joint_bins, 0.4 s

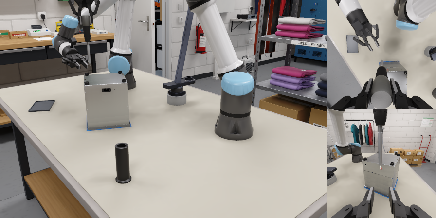R joints -37 -9 134 60 40 20, 380 -265 962, 1 96 -28, 100 0 1, 30. L joints 51 25 48 74 91 112, 377 -174 1179, 1 0 -100, -88 47 -1, 34. Camera 964 1124 1275, -58 -74 -35, -79 62 0

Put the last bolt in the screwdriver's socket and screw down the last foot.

110 137 122 123 144 117 90 110 82 189 144 128 110 72
